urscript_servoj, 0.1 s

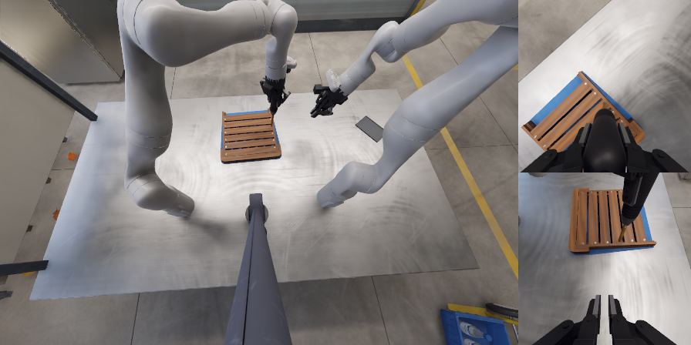R joints -17 17 -4 117 -28 56 121, 402 -283 192, 0 43 -90, 100 0 0, 10. L joints 49 37 1 70 0 66 -7, 454 -104 217, 8 -6 -99, -65 -76 0, 36. Camera -104 -3 800, 36 -2 -93, -6 -100 0
servoj([-0.3028, 0.3008, -0.0731, 2.0345, -0.4955, 0.9742, 2.1188]) # right
rq_move(225) # right
servoj([0.8537, 0.6521, 0.0248, 1.2297, 0.0012, 1.1564, -0.1251]) # left
rq_move(148) # left

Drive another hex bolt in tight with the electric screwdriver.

rq_move(227) # right
servoj([0.8519, 0.6506, 0.0239, 1.2498, 0.0012, 1.1325, -0.1245]) # left
rq_move(185) # left
